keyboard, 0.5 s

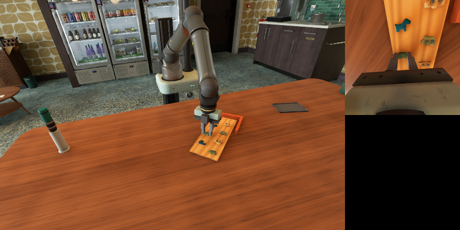R 125 502 639, 0 100 0, 86 0 -50, 25. Base. Camera 522, -4 53 85, 100 8 0

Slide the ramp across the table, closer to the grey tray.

> d1 x8
